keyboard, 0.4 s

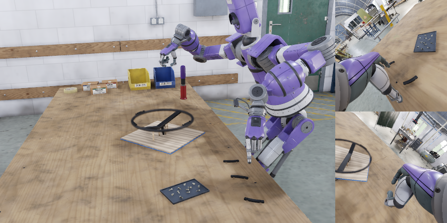R -10 366 1864, 0 100 0, -91 0 -42, 13, tips 18 27 107, 17 67 108, 6 43 74, -10 40 66. L 282 545 1089, -1 100 0, 27 0 96, 64, tips 15 7 124, 15 -99 125, 6 -44 74, -10 -41 66. Base. Camera 646, -1 32 95, 100 4 0

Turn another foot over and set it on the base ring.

L> a3 f39 s2 q2 l1 x30 thumb 1 -15 -15 index 1 16 -17
